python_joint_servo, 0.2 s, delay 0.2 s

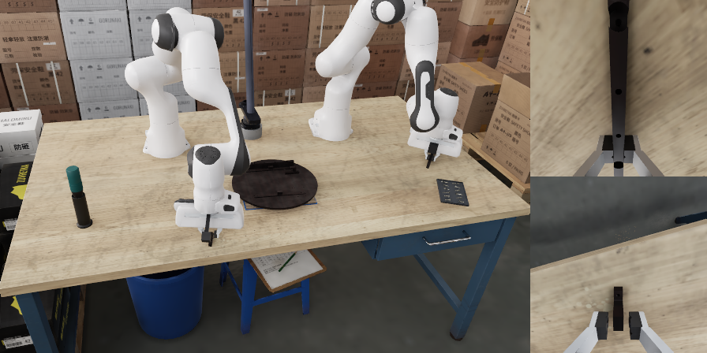R joints 25 37 -16 116 19 29 11, 645 -277 34, 0 0 -100, -27 -96 0, 22. L joints -23 23 -15 148 32 12 -109, 361 658 24, 0 0 -100, 65 76 0, 9. Camera 1710 -426 961, -80 23 -56, 26 97 4
right.servo_j([0.431, 0.649, -0.273, 2.026, 0.336, 0.509, 0.186])
right.gripper.move(0.022)
left.servo_j([-0.405, 0.406, -0.262, 2.576, 0.552, 0.201, -1.903])
left.gripper.move(0.009)

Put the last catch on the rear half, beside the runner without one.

right.servo_j([0.428, 0.656, -0.270, 2.025, 0.338, 0.503, 0.184])
left.gripper.move(0.000)
